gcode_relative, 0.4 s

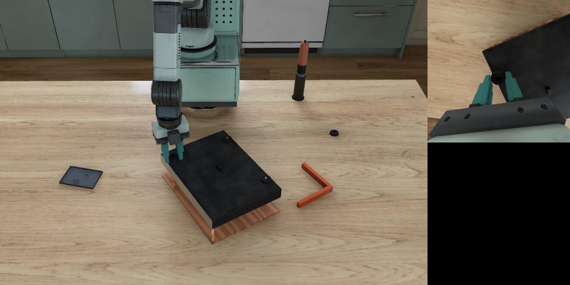R 442 -76 130, 0 0 -100, -34 94 0, 31. Camera 1460 63 1033, -77 -1 -64, -1 100 -1

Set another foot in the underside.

G91 G1 X-0.8 Y-1.2 Z-2.6 A0.0 B0.0 C0.0 S26.7
